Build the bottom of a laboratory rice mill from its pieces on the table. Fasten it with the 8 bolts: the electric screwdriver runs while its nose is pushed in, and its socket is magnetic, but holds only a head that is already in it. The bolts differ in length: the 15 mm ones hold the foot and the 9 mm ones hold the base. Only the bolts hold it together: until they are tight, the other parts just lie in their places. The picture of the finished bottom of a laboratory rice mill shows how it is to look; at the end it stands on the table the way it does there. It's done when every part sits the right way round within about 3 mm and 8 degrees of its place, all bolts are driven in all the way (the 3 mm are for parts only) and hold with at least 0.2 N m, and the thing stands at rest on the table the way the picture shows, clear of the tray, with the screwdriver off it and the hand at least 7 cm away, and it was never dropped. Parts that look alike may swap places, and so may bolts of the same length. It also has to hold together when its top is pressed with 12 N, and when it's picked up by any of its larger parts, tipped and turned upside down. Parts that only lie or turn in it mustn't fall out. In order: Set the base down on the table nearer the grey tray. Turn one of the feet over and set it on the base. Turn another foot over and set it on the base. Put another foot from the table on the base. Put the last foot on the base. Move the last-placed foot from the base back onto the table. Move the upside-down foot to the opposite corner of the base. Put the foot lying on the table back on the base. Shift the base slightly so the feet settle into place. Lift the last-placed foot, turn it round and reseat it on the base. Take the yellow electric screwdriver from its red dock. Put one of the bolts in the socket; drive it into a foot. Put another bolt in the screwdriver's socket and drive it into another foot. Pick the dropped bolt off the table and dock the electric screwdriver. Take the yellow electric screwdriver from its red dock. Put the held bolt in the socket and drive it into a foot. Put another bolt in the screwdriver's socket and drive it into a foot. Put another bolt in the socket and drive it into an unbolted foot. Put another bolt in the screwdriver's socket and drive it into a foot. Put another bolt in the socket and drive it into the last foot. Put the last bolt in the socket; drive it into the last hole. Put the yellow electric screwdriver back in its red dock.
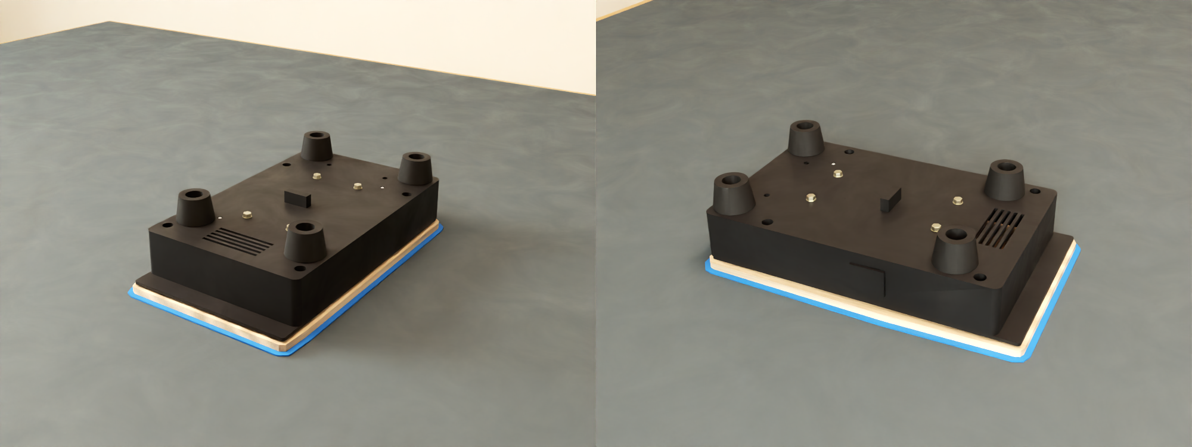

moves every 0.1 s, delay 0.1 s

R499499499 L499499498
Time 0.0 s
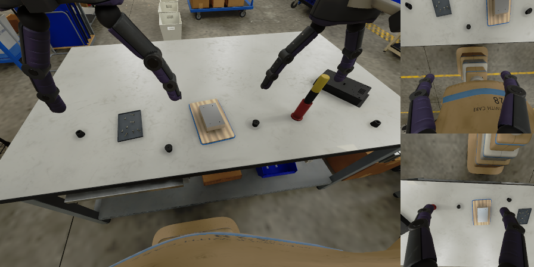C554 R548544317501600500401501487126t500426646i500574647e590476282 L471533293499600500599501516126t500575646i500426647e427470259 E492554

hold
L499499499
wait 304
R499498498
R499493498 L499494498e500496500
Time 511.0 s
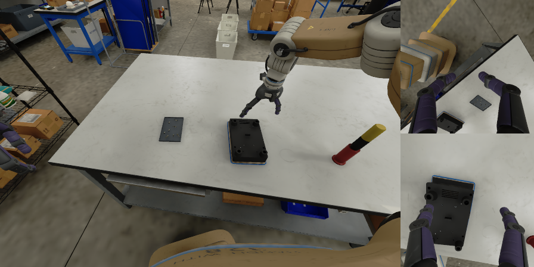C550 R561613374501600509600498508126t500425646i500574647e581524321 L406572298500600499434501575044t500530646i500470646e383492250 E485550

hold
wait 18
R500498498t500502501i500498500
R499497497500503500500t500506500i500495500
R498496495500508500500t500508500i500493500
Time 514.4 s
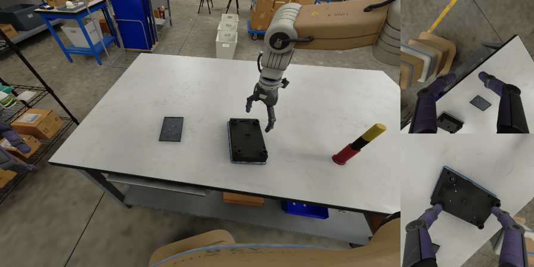C550 R552605358505600502535500406097t500442647i500556648e582517319 L406572298500600499434501575044t500530646i500470646e383492250 E485550

R493493485500533501500t500503499i500496499e499492498
R493493484499533501500t500503499
R491491484500533501500t500503499i500497499e500495498
R491492485500534501500t500504500i500496500e500493497
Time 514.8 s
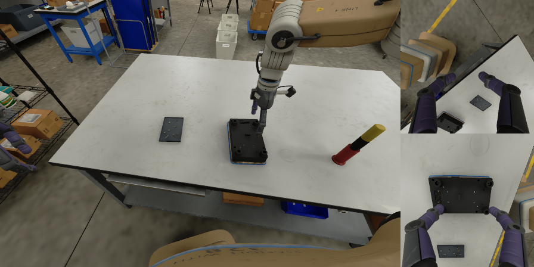C550 R549602352504600500486500401088t500446647i500551647e583515318 L406572298500600499434501575044t500530646i500470646e383492250 E485550

R492492485500534501500t500505500i500495500
R493492484500534501500t500505500i500495500e502493497
R493492483501534501500t500504500i500495500
R493492483501533501500t500504500i500495500e503496498
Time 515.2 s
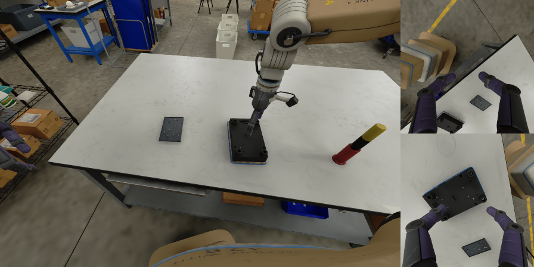C550 R546599346502600499440501420078t500452646i500546647e585511317 L406572298500600499434501575044t500530646i500470646e383492250 E485550

R493492484500533501500t500504500i500495500e500493498
R493492486500531501500t500505499i500495499
R495493488500525500500i500496499e498495498
R497495491500517500500t500504499i500496499
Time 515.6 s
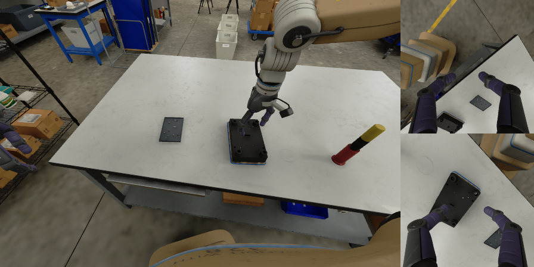C550 R542597340501600500410501456067t500457646i500540647e586509315 L406572298500600499434501575044t500530646i500470646e383492250 E485550

R498496495500510500500t500503500i500497500
Rt500503500i500497500
hold
Rt500501499
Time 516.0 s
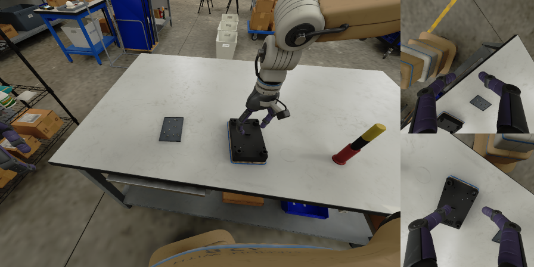C550 R542595339501600500405501467059t500461646i500537646e586508315 L406572298500600499434501575044t500530646i500470646e383492250 E485550

hold
B499497496
Ri500500499 B497486484
B494471467
Ri500500499 B491460453
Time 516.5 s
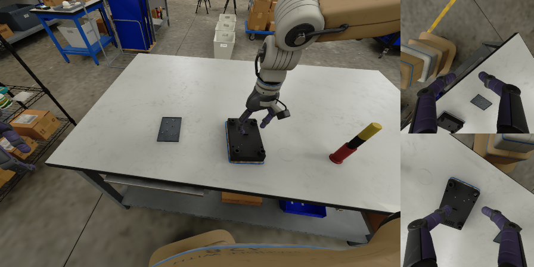C550 R542595338502600500406502467058t500462645i500536646e588508315 L406572298501600499434501575044t500530646i500470646e385492250 E485550

B490454446
B490456448
B492463457
B496478474
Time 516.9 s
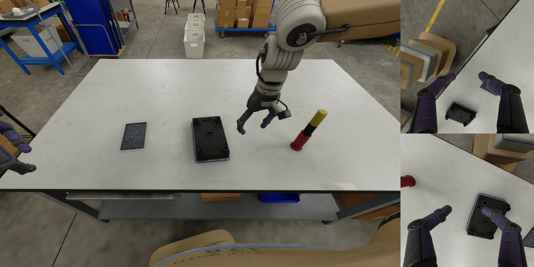C550 R542595338501600500406501467058t500462645i500536645e585508314 L406571297500600499434501575044t500530646i500470646e382492250 E485550

B499487485
B501484481
B504470466
B505457453
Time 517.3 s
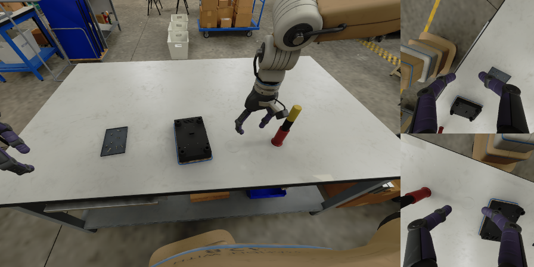C550 R542595339502600500406502467058t500462645i500536645e587508316 L406572298501600499434502575044t500530646i500470646e384492251 E485550

B506453447
B506455450
B505465460
B503480476
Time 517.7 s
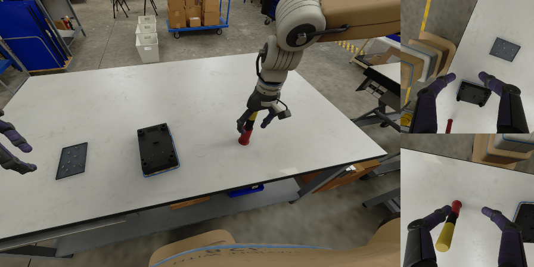C551 R541596338501600499406501467058t500462645i500536645e585508314 L406571297500600498434501575044t500530646i500470646e381492249 E485550

hold
hold
hold
hold
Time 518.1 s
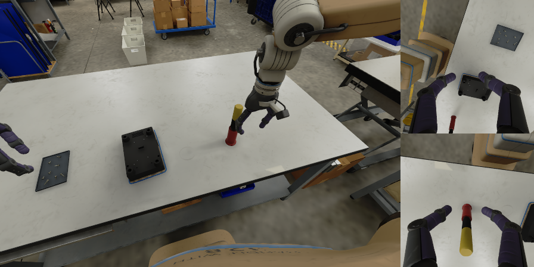C550 R541595338502600500406501467058t500462645i500536645e586507315 L405572297501600499434501575044t500530646i500470646e382492250 E485550

R503500500
L501499499
hold
hold
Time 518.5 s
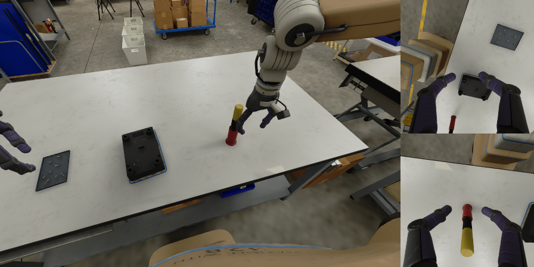C550 R542595338501600500406501467058t500462645i500536645e586508315 L406572298500600499434501575044t500530646i500470646e383492250 E485550

hold
hold
hold
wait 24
R499501501t500506498i500491498
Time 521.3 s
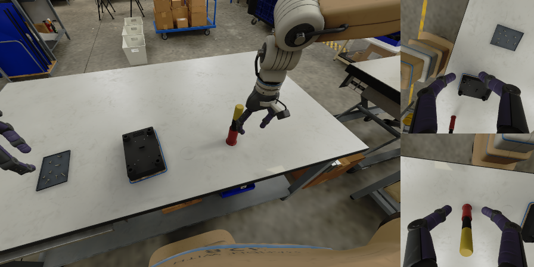C550 R542595338501600500406501467058t500462645i500536645e586508315 L406572298500600499434501575044t500530646i500470646e383492250 E485550

R497504506t500515496i500478494
R495508512t500519494i500473491
R492514518501499501500t500523490i500469484
R491517522t500511493i500486488
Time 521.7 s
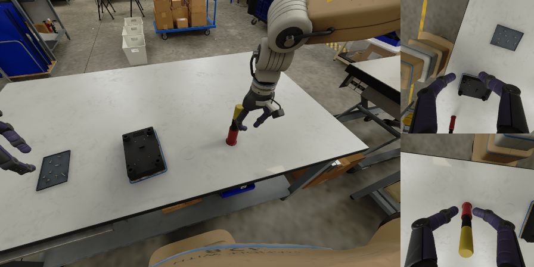C550 R540598343501600499406501467018t500479640i500513638e584509316 L406572298500600499434501575044t500530646i500470646e383492250 E485550

R492517522t500485499i500524495
R492516521t500482497i500529502
R493514519t500484496i500525502
R494511516t500495494i500510499
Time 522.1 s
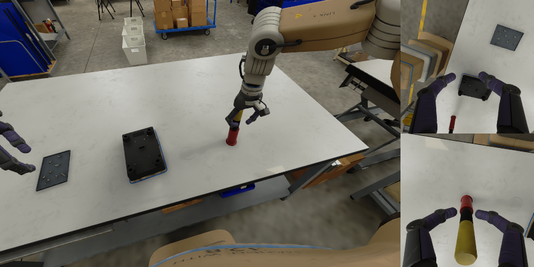C550 R536606352501600500406501466038t500471634i500525632e576515320 L406572298500600499434501575044t500530646i500470646e383492250 E485550

R495509514t500498497
R497506511
R498503507
R499501503
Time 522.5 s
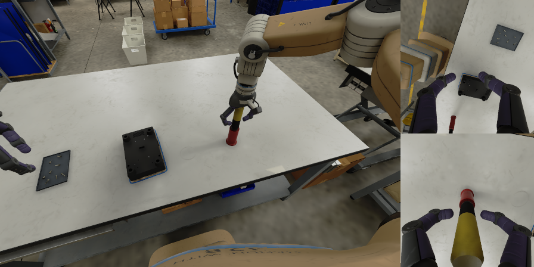C550 R534610358501600500406501466047t500468630i500531630e570519321 L406572298500600499434501575044t500530646i500470646e383492250 E485550

hold
hold
hold
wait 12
R500501498
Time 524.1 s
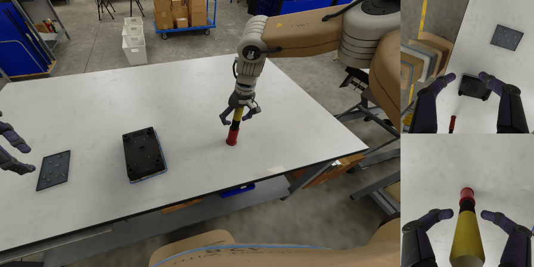C550 R534610359501600500406501466047t500468630i500531630e569519321 L406572298500600499434501575044t500530646i500470646e383492250 E485550

R500503498500500499500
R500503498
R500502499
R500501499
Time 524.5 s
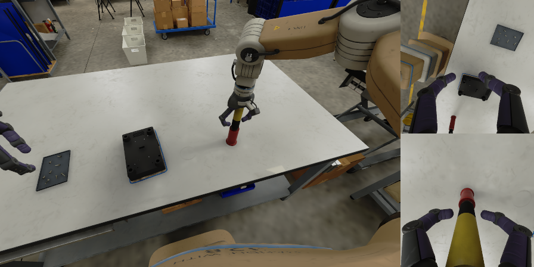C550 R534612359502600500406501466047t500468630i500531630e568520322 L406572298500600499434501575044t500530646i500470646e383492250 E485550

R501501499
hold
hold
Rt500504500i500495500
hold
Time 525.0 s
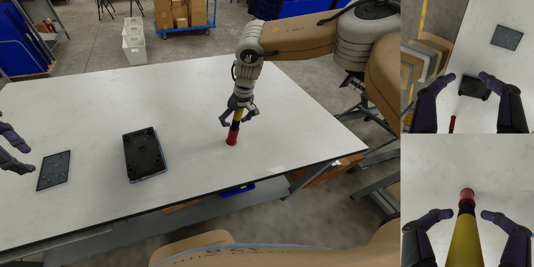C550 R534613359502600500406502466047t500468630i500531630e568521322 L406572298500600499434501575044t500530646i500470646e383492250 E485550

Rt500504500i500495500
Rt500506500i500495500
Ri500495500
Ri500495500
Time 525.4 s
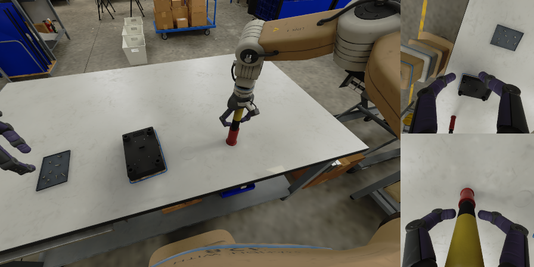C550 R534613359502600500406502466036t500473630i500526630e568521322 L406572298500600499434501575044t500530646i500470646e383492250 E485550

Rt500502500i500495500
Rt500497500i500495500
Ri500498500
Rt500507497i500488494
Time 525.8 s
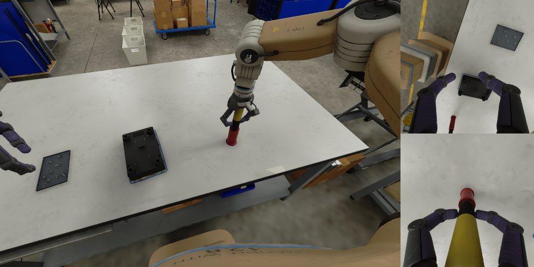C550 R534613359501600500406501466029t500475630i500520631e568521322 L406572298500600499434501575044t500530646i500470646e383492250 E485550

Rt500516493i500478487
Rt500520489i500472480
R501498498t500517490i500473481
Rt500519489i500471480
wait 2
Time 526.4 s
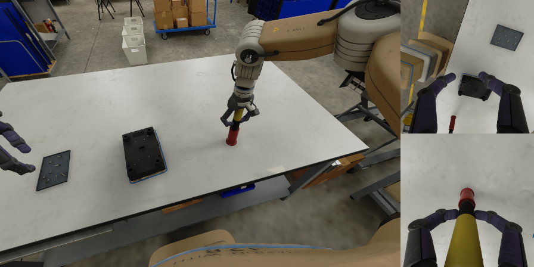C550 R534613359502600500406502466024t500478629i500519630e568521322 L406572297500600499434501575044t500530646i500470646e383492250 E485550

Rt500519489
R501498498499500500500
hold
hold
hold
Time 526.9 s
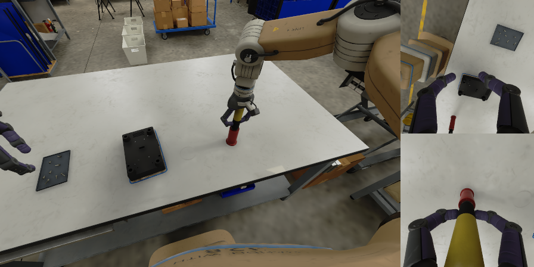C550 R534613359501600500406501466024t500478629i500519630e567521322 L406572297500600499434501575044t500530646i500470646e383492250 E485550

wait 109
Lt500505502i500496502
Lt500518504i500483504
Lt500530503i500468502
Lt500534499i500463498
Lt500527496i500473496
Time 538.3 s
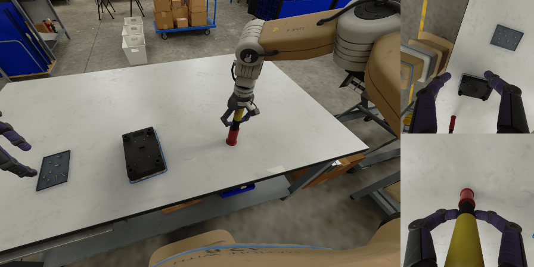C550 R534613359501600500406501466024t500478629i500519630e567521322 L406572297500600499434501575078t500548650i500453650e383492250 E485550

hold
hold
hold
Li500499500
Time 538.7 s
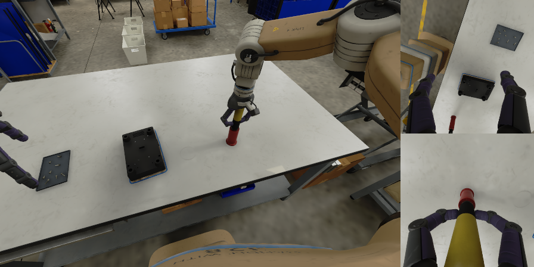C550 R534613359501600500406501466024t500478629i500519630e567521322 L406572297500600499434501575126t500575646i500427647e383492250 E485550

hold
hold
Lt500499500
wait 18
R500497499
R500494499
R500489499
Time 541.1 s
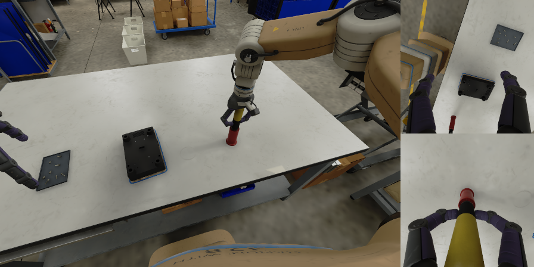C550 R534612359502600499406501466024t500478629i500519630e567521322 L406572297500600499434501575126t500574646i500426647e383492250 E485550

R500483498
R500477498
R500471498
R500466499
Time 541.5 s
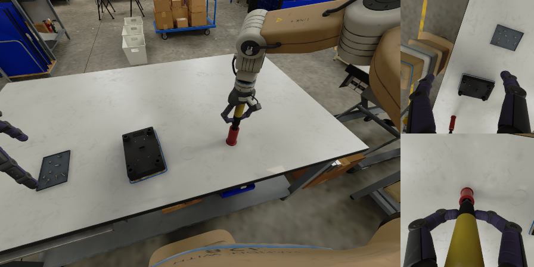C550 R534606359502600499406501466024t500478629i500519630e568517321 L406572297500600499434501575126t500574646i500426647e383492250 E485550

R500462498e494478493
R500461498
R500460498
R501465498e491479490
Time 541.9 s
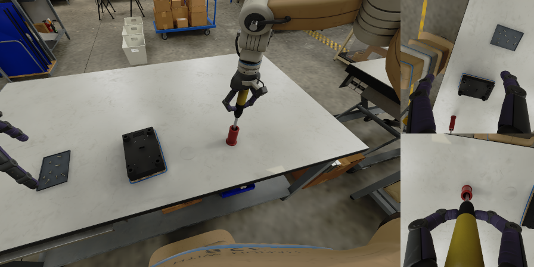C550 R533592359501600500406501466024t500478629i500519630e567508318 L406572298500600499434501575126t500574646i500426647e383492250 E485550

R502474498
R503484499
R502492499
hold
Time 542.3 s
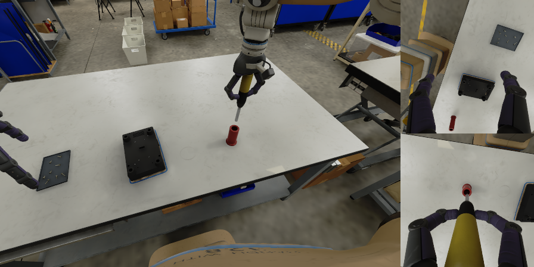C550 R534580359501600500406501466024t500478629i500519630e565501315 L406572298500600499434501575126t500574646i500426647e383492250 E485550

hold
hold
B500501499
B498506494
B494515486
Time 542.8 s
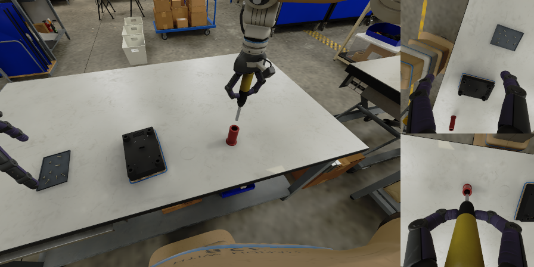C550 R534580359502600499406501466024t500478629i500519630e565501315 L406572298500600499434501575126t500574646i500426647e383492250 E485550

B491526478
B488535470
B486542464
B484549458
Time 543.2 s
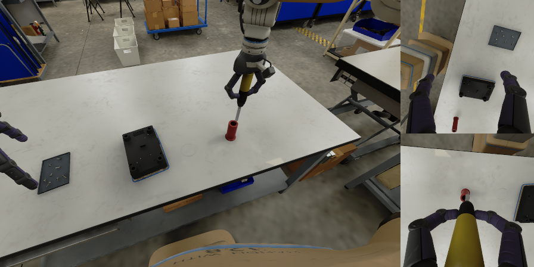C550 R533580358501600499406501466024t500478629i500519630e565501314 L405572297500600499434501575126t500574646i500426647e382492249 E485550

B482554453
B481557451
B481557451
B481558451
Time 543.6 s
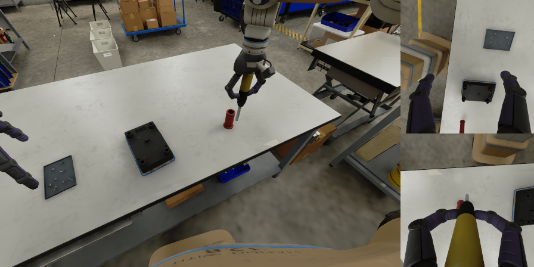C550 R534580359501600499406501466024t500478629i500519630e565501315 L406572298500600499434501575126t500574646i500426647e383492250 E485550

B483553455
B484550457
B486542463
B488536469
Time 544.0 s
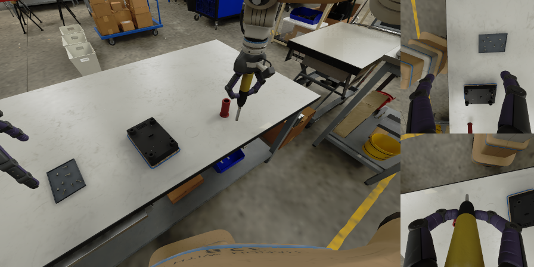C550 R534580359502600500406501466024t500478629i500519630e566501315 L406572298501600499434501575126t500574646i500426647e383492251 E485550

B491526478
B494516486
hold
hold
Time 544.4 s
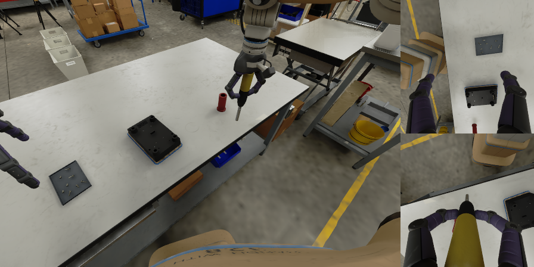C550 R534580359502600500406501466024t500478629i500519630e566501315 L406572298501600499434501575126t500574646i500426647e384492251 E485550

hold
hold
hold
hold
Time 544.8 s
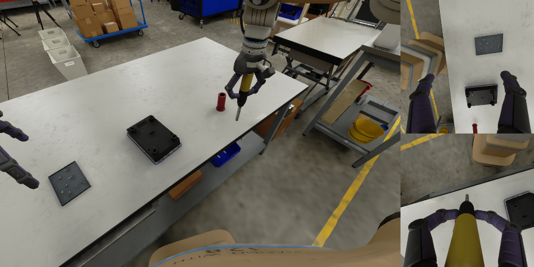C550 R534580359502600499406501466024t500478629i500519630e565501314 L406572298500600499434501575126t500574646i500426647e383492250 E485550

hold
hold
hold
hold
